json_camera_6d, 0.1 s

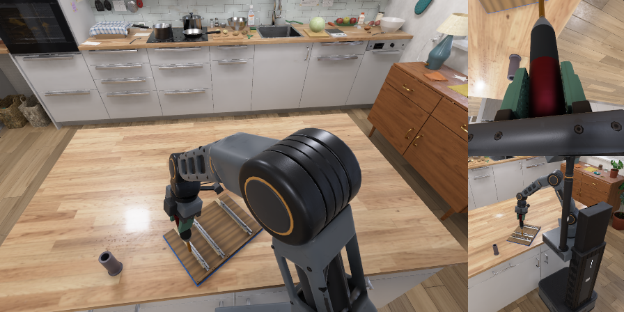R -147 180 633, -20 82 53, 65 52 -55, 35. Base. Camera 829, 0 -73 -68
{"arm": {"position": [-0.147, 0.180, 0.633], "rotation": [0.731, -0.236, 0.640, 0.652, 0.517, -0.554], "gripper": 0.035}, "base": [0.000, 0.000, 0.000]}

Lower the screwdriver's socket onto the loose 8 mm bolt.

{"arm": {"position": [-0.123, 0.195, 0.652], "rotation": [0.730, -0.244, 0.638, 0.656, 0.512, -0.554], "gripper": 0.000}, "base": [0.000, 0.000, 0.000]}
